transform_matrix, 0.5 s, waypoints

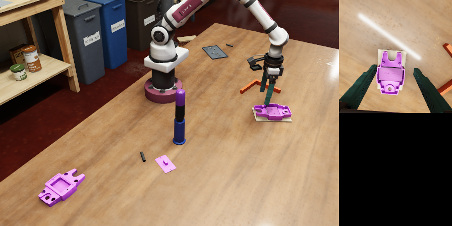R 425 83 852, -1 0 -100, -48 87 0, 80. Camera 630 -968 1528, -42 68 -61, 85 53 0
matrix: -0.875 -0.485 -0.011 0.425 -0.485 0.875 -0.001 0.083 0.010 0.004 -1.000 0.852; gripper: 0.080

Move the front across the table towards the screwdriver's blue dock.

matrix: -0.873 -0.487 0.002 0.432 -0.487 0.873 -0.005 0.078 0.000 -0.006 -1.000 0.819
